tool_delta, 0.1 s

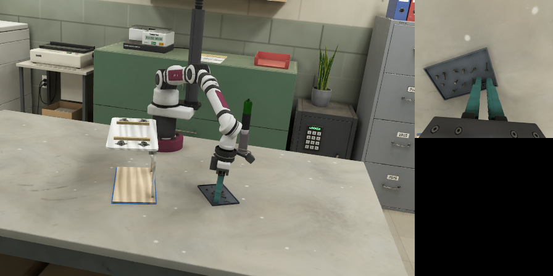R 89 653 1342, -8 100 0, -5 0 -100, 12. Camera 669, 3 32 95, 100 -9 0

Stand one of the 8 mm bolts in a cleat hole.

R500500501500500500488
